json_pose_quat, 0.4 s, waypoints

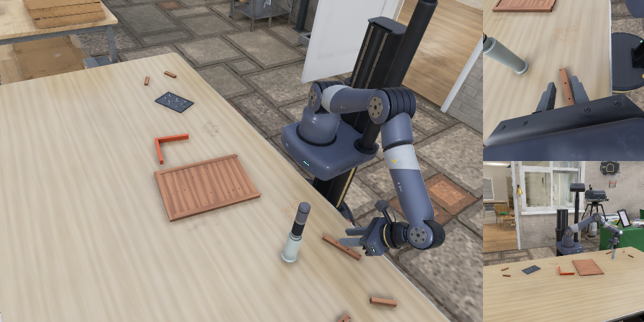R 318 424 820, 25 -66 -71, -94 -35 0, 33. Base. Camera 955 715 1641, -44 -59 -68, -84 54 8
{"arm": {"position": [0.318, 0.424, 0.820], "rotation": [0.218, 0.760, -0.525, 0.314], "gripper": 0.033}, "base": [0.000, 0.000, 0.000]}

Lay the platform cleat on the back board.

{"arm": {"position": [0.319, 0.426, 0.780], "rotation": [0.219, 0.762, -0.525, 0.310]}}
